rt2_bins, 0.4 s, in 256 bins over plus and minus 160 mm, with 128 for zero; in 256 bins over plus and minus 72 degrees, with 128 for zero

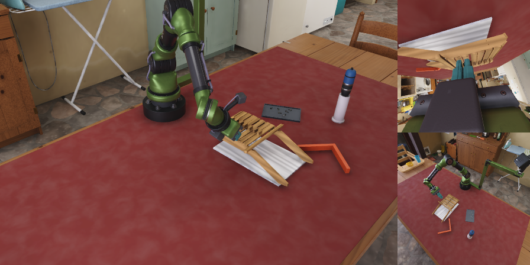R 404 -41 115, -8 67 -74, -100 -4 8, 6. Camera 985 -755 771, -59 56 -58, 69 73 1

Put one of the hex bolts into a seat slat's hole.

0 129 123 119 132 128 128 254
